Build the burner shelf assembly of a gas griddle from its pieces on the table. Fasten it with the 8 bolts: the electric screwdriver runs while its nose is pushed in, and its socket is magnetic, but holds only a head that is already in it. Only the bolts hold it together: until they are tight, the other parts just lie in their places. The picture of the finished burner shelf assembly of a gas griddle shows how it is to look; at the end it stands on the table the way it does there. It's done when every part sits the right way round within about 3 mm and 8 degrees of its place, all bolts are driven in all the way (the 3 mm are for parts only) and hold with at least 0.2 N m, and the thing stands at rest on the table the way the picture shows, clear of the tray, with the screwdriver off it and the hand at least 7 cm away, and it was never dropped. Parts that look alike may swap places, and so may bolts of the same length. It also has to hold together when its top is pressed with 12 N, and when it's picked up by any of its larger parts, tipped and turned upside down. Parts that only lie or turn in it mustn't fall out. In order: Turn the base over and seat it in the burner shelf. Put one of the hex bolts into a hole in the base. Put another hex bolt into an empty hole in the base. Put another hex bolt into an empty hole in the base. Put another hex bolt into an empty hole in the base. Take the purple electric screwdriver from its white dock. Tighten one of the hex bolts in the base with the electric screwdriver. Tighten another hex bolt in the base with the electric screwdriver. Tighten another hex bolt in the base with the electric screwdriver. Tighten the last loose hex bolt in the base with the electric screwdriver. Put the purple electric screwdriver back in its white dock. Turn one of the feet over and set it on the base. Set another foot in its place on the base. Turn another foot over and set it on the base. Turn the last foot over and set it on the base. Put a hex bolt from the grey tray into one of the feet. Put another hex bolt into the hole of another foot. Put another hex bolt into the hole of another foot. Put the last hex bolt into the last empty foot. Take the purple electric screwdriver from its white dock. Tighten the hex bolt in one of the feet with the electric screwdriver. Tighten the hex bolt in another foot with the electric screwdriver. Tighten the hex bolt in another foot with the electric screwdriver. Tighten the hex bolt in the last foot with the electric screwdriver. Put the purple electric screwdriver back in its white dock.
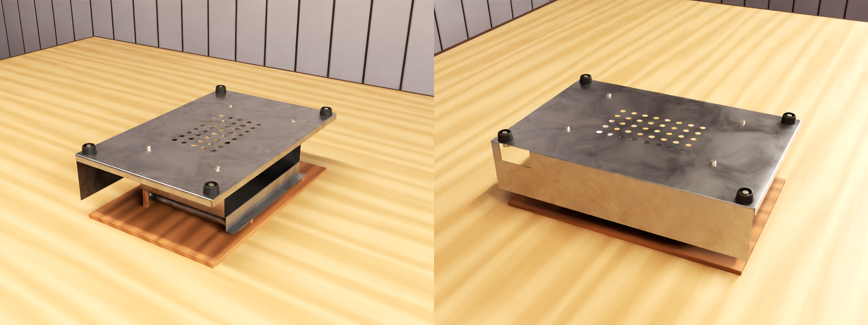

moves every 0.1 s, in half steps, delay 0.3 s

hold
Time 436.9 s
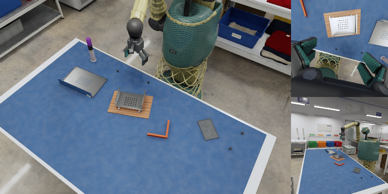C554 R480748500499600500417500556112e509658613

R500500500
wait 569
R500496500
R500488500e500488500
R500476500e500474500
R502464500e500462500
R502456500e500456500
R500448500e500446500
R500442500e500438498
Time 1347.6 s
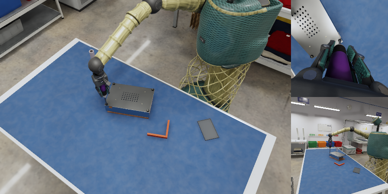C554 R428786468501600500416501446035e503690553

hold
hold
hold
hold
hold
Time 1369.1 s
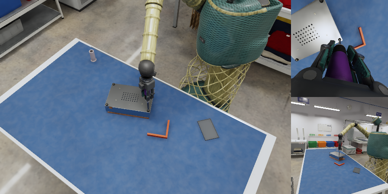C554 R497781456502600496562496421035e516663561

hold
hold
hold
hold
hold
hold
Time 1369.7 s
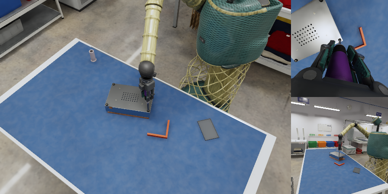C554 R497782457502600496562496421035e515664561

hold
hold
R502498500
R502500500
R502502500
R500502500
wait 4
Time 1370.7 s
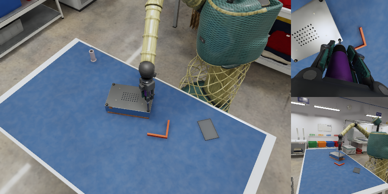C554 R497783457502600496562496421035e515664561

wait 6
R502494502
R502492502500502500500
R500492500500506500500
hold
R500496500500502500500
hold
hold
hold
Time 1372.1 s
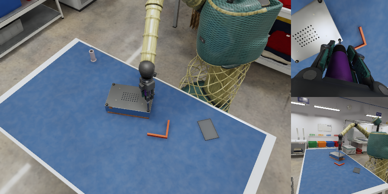C554 R497782457502600496560496420035e516663561

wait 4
R500498500
R500500500
R500502500
R502502500
R502502500
hold
R500498500
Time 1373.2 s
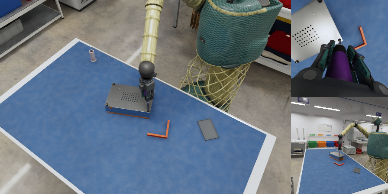C554 R497783457502600496559496420035e516664561

hold
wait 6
R502496498
R502494496502500502500
R502494494506500502500
R503494492506500502500
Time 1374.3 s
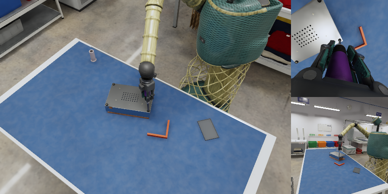C554 R497784457502600496559496420035e516664560

R503496490506500502500
R502498494
R504498496502500502500
hold
R500496500
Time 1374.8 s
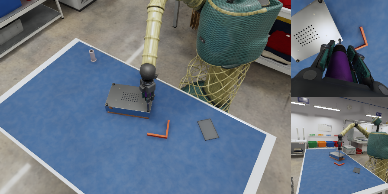C554 R498783455500600501559500420035e518665557

hold
hold
hold
hold
hold
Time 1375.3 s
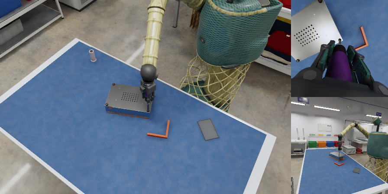C554 R498783454499600501559501419035e519665556

hold
hold
hold
R502498502
hold
hold
R500498500
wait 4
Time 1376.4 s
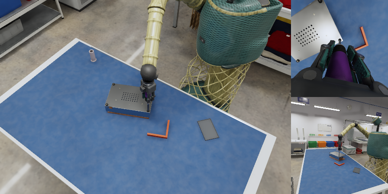C554 R498783454499600501559501419035e519665556

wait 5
R502498500
R502502500
R502506500
R500506500
R500508500
R500508500
hold
hold
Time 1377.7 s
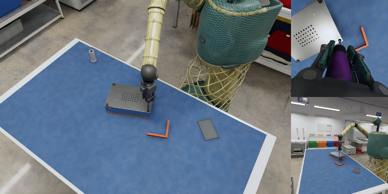C554 R498784455499600501559501419035e519665555

hold
hold
hold
hold
hold
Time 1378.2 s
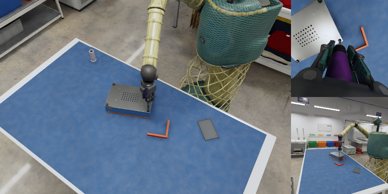C554 R498784455499600501559501419035e519665555

hold
hold
hold
hold
hold
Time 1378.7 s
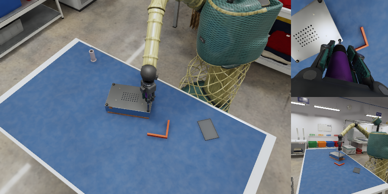C554 R498784455499600501559501419035e519665555

hold
hold
R502506500
R502508500
R500510500
hold
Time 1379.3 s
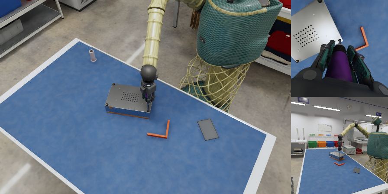C554 R498784455499600501559501419035e519665555

hold
R502508500
hold
R502510498
hold
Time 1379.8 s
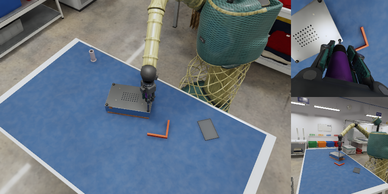C554 R498785455500600501559501419035e519666555

R500510500500500498500
hold
hold
hold
hold
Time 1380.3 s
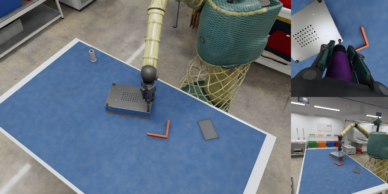C554 R498785454499600502559502419035e519666555

hold
R502508500
hold
hold
hold
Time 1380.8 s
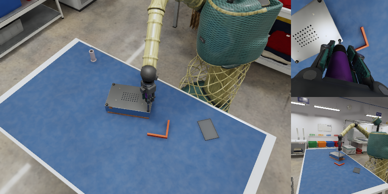C554 R498785454500600502559501419035e519666555

hold
hold
hold
hold
hold
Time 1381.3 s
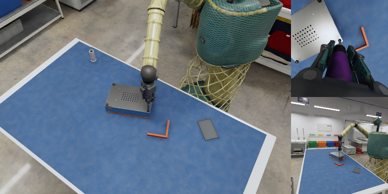C554 R498785454499600501559502419035e519666555

hold
hold
hold
hold
hold
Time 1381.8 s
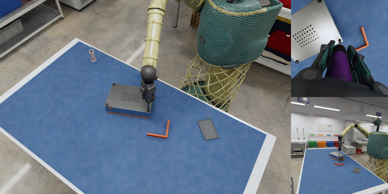C554 R498785454499600501559502419035e519666555

hold
hold
hold
hold
hold
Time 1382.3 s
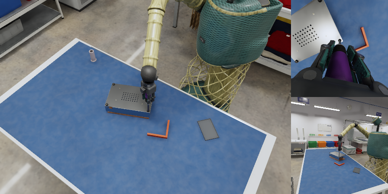C554 R498785454499600502560502420035e519666555

hold
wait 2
R502502500
R502498500
R502496500
R502494500
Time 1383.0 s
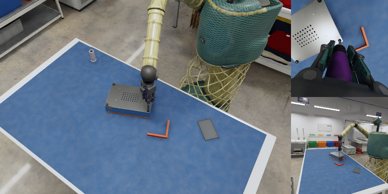C554 R498785454499600501559502419035e519666555

R500490500
R500488500
R502488500
R502490500
hold
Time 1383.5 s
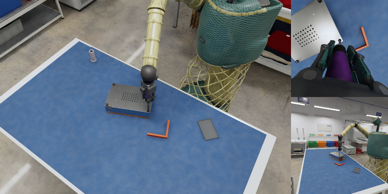C554 R498785454500600502559502420035e519665555

hold
hold
R502496500
R502502502
R500506502
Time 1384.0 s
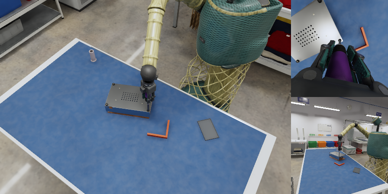C554 R498784454500600502559502420035e519665555

R500506500
R500504500
hold
R500504500
hold
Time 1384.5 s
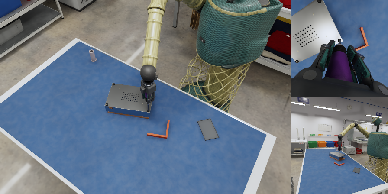C554 R498784454500600501559501419035e519665555

hold
hold
R500506500
R500506498
hold
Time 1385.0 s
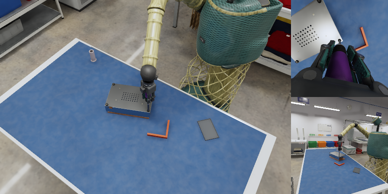C554 R498784454500600501559501419035e519666555

R502504500
R504504502
hold
R502504502
R500504502
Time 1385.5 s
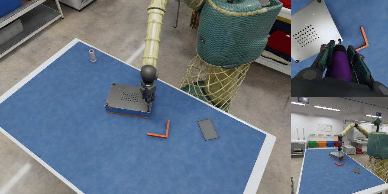C554 R498785454500600502559502419035e519666555

R500504500
hold
hold
hold
hold
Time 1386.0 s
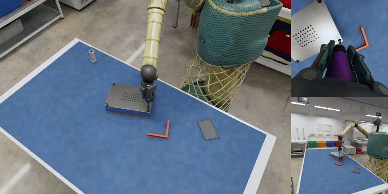C554 R498785455500600501559501419035e519665555

hold
hold
hold
hold
R502500500
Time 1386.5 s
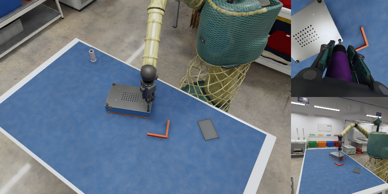C554 R498785455500600501559501419035e519666555

R500496500
R500494500
R502492500
R502492500
hold
